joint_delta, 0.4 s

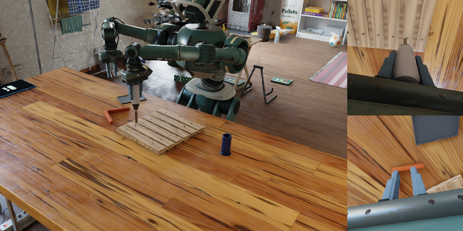R joints 116 69 -105 117 -77 94 -14, 386 -301 944, 0 1 -100, -88 47 1, 23. L joints 105 2 -99 67 -74 89 -41, 502 -38 939, 0 1 -100, 97 -25 0, 37. Torso joints 295. Base. Camera 1589 964 1592, -72 -52 -45, -59 80 2

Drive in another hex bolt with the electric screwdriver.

R500500500500500499500500 L491493495480492494487464 B500500500
